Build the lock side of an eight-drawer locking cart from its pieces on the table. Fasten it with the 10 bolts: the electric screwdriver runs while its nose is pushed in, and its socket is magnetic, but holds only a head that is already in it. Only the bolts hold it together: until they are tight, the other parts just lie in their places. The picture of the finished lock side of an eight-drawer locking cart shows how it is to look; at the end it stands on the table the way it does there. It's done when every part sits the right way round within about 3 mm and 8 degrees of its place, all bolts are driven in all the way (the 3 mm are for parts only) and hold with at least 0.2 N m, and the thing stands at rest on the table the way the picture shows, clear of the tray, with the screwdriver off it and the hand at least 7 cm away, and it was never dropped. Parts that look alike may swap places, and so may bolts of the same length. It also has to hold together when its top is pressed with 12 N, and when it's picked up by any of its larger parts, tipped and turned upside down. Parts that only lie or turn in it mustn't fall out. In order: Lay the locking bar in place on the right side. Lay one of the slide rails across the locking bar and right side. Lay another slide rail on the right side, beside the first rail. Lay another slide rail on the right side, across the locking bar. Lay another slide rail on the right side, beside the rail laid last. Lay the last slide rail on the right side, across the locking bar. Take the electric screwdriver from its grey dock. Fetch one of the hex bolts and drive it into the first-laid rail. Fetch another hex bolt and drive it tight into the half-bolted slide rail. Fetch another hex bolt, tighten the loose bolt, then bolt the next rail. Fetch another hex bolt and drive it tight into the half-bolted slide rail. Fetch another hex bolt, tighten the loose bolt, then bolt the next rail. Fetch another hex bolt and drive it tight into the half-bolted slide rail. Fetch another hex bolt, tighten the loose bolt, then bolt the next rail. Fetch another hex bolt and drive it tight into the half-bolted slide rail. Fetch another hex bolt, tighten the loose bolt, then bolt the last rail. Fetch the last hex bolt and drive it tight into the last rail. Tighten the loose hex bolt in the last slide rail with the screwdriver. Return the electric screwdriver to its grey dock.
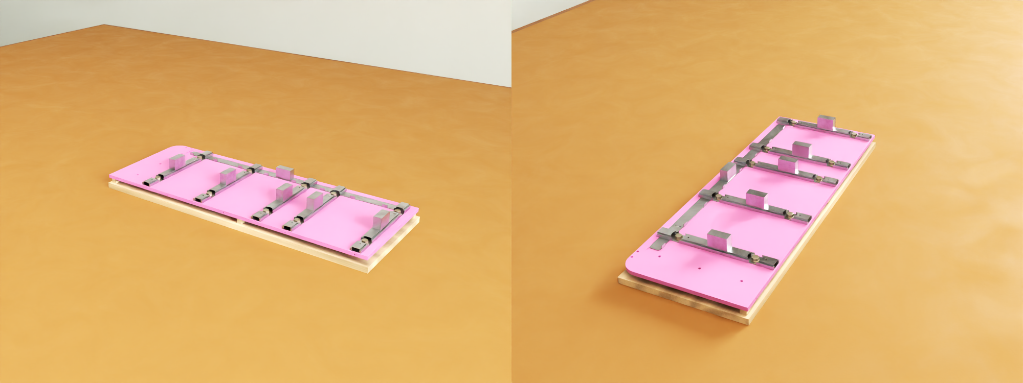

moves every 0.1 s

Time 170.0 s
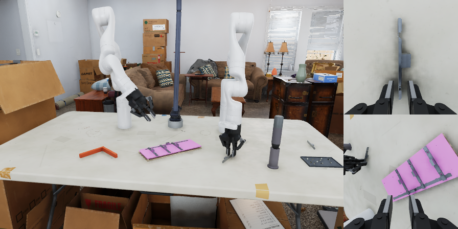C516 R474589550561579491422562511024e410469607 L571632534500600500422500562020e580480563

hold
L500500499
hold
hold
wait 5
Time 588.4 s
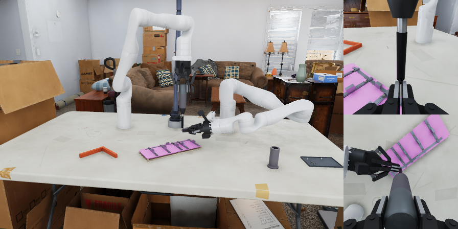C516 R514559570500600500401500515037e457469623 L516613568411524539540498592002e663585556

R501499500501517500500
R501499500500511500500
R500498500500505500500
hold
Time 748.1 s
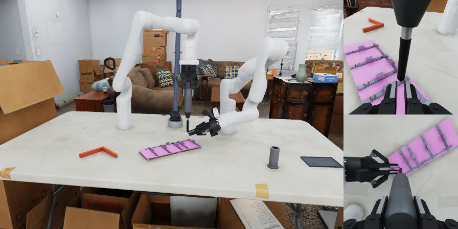C516 R521564566500600501400500507037e463473617 L525615564409539515513492599010e611508539

L524492495497501499500e484481509
R500498500 L534492492493503498500e488477514
R500497500 L543493487488506495500
R500495501 L547495484483509493500
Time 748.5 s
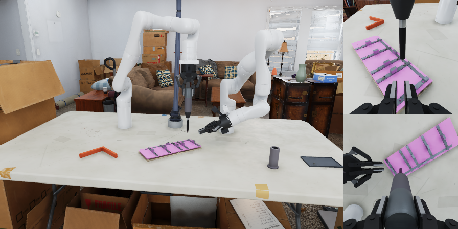C516 R521563566500600501400500507037e463473617 L540612560412546514518504598010e607499545

R501493502500501500500 L550497482480511492500
R502494504500503500500 L550500481479513491500
R503498507500505500500 L551501480478514490500
R503503509500507500500 L550501480479516490504
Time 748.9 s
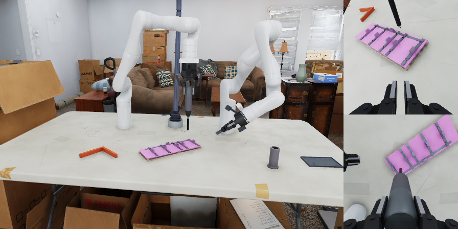C516 R522562568500600501401500512037e463473618 L560612552422561513537530588010e610489556

R504506511500508500500 L551501480480516489500
R504509511500509500500 L550501480480517489500e504488517
R505510514500510500500 L551501480480518489500
R505512514500511500500 L551502480482519489497
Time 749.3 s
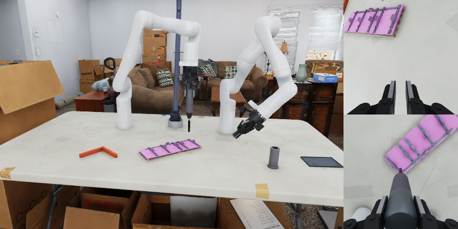C516 R524567572500600501403500526037e463472621 L581612544435575511562545564014e611483563

R504512513500510500500 L550503480483519489500
R504512510500509500500 L550503480484520489500
R503512508500507500500 L550502480484520489500
R502511507500505500500 L551502480485521489500
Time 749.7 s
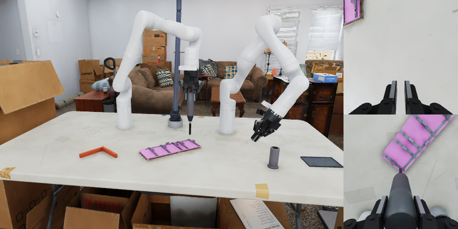C516 R525572576500600501407500536037e465472623 L599613537447585509581546537011e613482565

R501511504500503500500 L552504480486521488500e509502502
R501510502 L551506481488522488500
R501509501 L549506482489522488500
R500507500 L549506481490523488500
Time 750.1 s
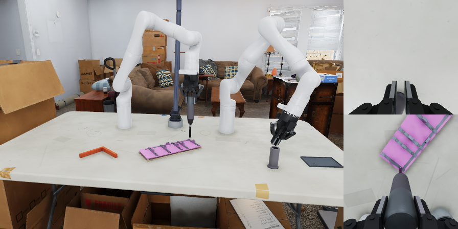C516 R526576577500600501408500539037e466472623 L621615529464593506593536501011e617483565

R500504500 L549506481490523488500
R500502499 L551506480491523488500
R500500500500501500500 L551506479493524488500e511509495
L549507479494524487500
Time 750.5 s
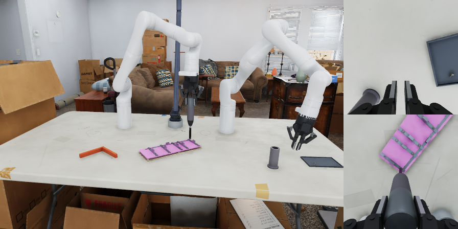C516 R526578577500600501408500539037e466473623 L642618521482598503592518465011e621487563

R500498500 L546508481495522488500
L541509484496519489500
L532512488498516491500
L523513491498511493500
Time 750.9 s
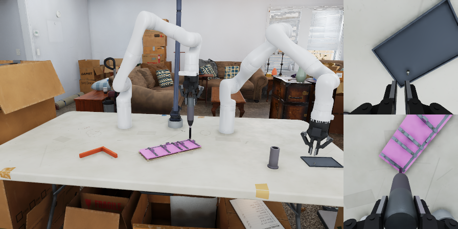C516 R526578577500600501408500539037e466473623 L661622513498600501578502438011e625491560

L512514496499506496500
L504511498
L499507500
hold
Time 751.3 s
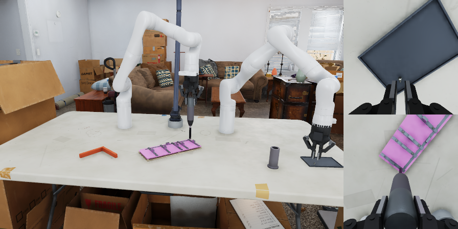C516 R526578577500600501408500539037e466473623 L663626512500600500576500436011e626494558

hold
hold
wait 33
R500499500 L500501500
R500500500 L500505500
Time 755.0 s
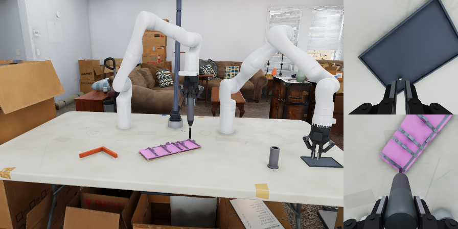C516 R526578577500600501408500539037e466473623 L663626512500600500577500436011e626494558

R500502500 L499509500500501500500
R500502500 L499513500
R500501500 L499513500
R500500500 L499511501
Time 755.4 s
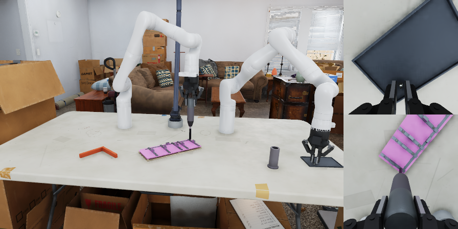C516 R526579577500600501408500539037e467473623 L662631513500600500576500435011e627496556

L500507500
hold
hold
L500500500500500500496
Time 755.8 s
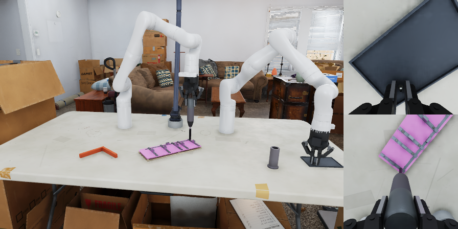C516 R526580577500600501408500539037e467473623 L662632512500600500576500435011e627497555

hold
hold
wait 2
L500500502
L500499504
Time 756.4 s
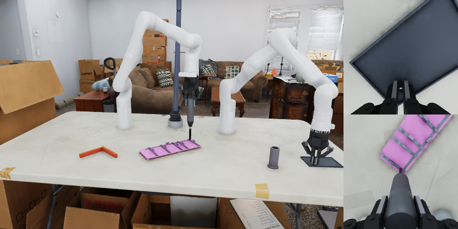C516 R526580577500600501408500539037e467473623 L662632513500600500576500435006e627497556

R500499500 L501499506
L502500506
hold
L500501502500500500505
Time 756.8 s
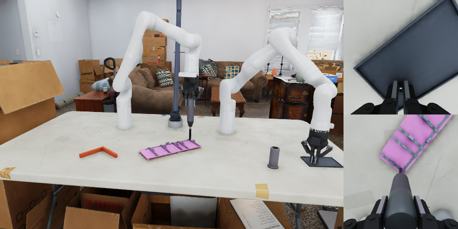C516 R526580577500600501408500539037e467473623 L663632515500600500576500435006e628496557

hold
hold
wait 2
L499500498
L496500496
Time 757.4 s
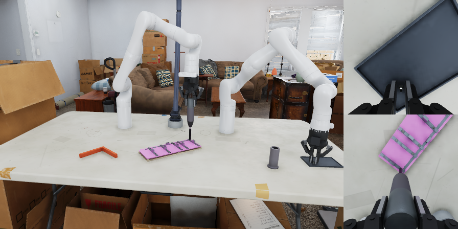C516 R526580577500600501408500539037e467473623 L663632515500600500576500435012e627496557

L494500494
L495501494
L497501496
hold
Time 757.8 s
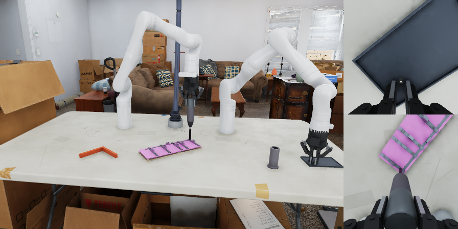C516 R526580577500600501408500539037e467473623 L661632513500600500576500435011e626496555

hold
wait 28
L500501500500500500494
L500501500500500500494
R500499500 L500501500500500500494
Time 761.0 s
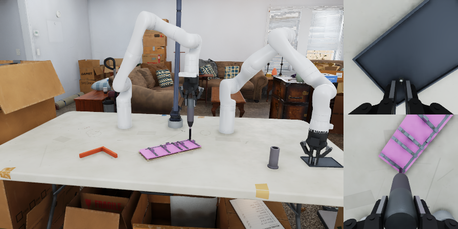C516 R526580577500600501408500539037e467473623 L661632513500600500576500435011e626496555

L500501500500500500490
L501498500
R500499500
L501501500
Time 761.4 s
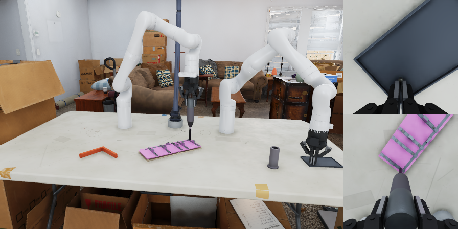C516 R526580577500600501408500539037e467473623 L660632513500600500576500435002e626496555

R500500500
hold
R500500500
R500500500
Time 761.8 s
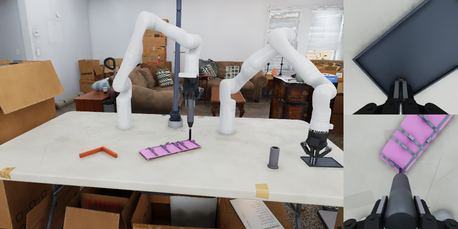C516 R526580577500600501408500539037e467473622 L661632513500600500576500435002e626496555

hold
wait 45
R500500500 L500500500
R500502500 L500495500
R500503500 L499489500e500494506
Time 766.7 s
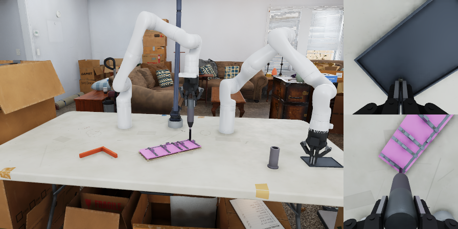C516 R526580577500600501408500539037e467473622 L661631513500600500576500435002e626496555

R500505500 L494479501500497501500
R500505500 L486474504501493503500
L473476509501488505500
L462482514502483507500
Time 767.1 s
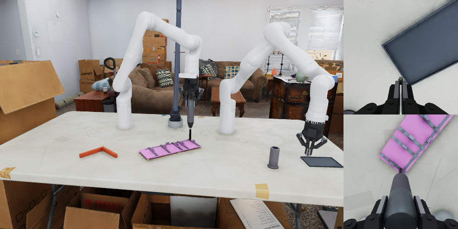C516 R526581577500600501408500539037e467473622 L652622516495600501584504445002e622490560

L454489518503479509500
L451493519504477510500
L449496520506476510500
L448496520506476510500e488490508
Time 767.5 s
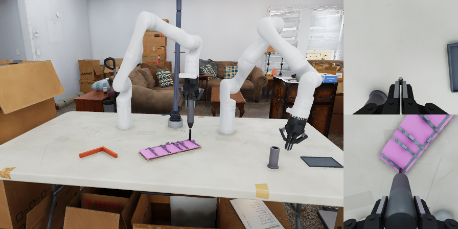C516 R526581577500600501408500539037e467473622 L632619524481598503595519477002e615484564

L447495520507477510500
L447496520508477510500
R500500501 L447498519509477510500
R500498501 L450499518509477510500
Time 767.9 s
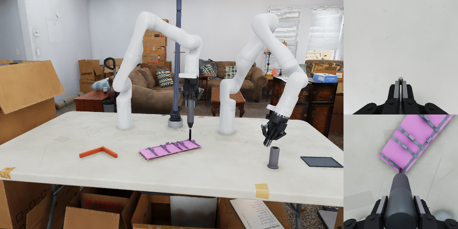C516 R526581577500600501408500539037e467473622 L610618532467594506594532513002e609480566

R500498501 L448499518510478510500
L447499518511478509500e493497502
L447500519512479509500
L448500519512479509500
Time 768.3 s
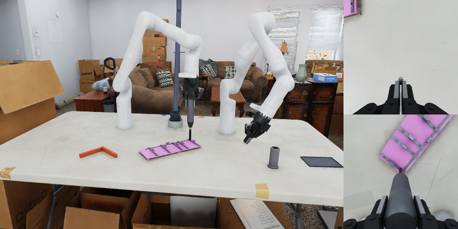C516 R526581577500600500408500539037e467473623 L590617539455589508582538543002e605479567

L449500519513479509500
L449500518514479509500
L450500518515480509500
L449501520515481509500
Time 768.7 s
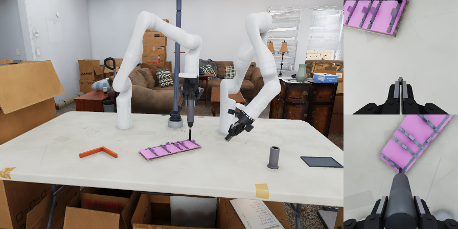C516 R526581577500600500408500539037e467473623 L566617548441580510557533575002e601480564

L448501520516481509500
L448501519516482508500e496510486
L450501518517483508500
L451502519517484508500
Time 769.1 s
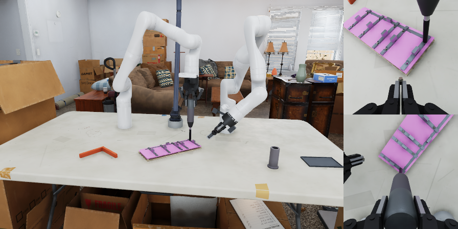C516 R526581577500600500408500539037e467473623 L547618555431571511536520591002e598483559

L455504517515486507500
L460506514513488506500e486520476
L466509511510491505500
L472512509508493504500
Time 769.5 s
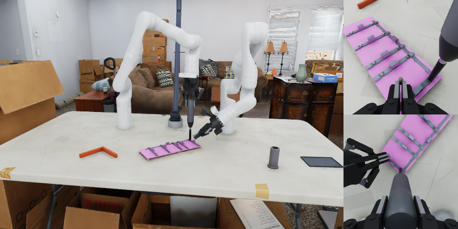C516 R526581577500600500408500539037e467473623 L530620561423563512518503598002e592491549

L479514505
L486516502
L491515501
L496512500
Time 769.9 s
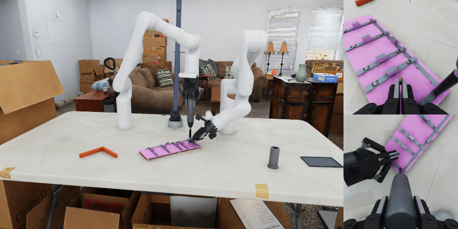C516 R526581577500600500408500539037e467473623 L523627562422561512515499599002e589500542

L499509500
L500507500
L500504500
hold
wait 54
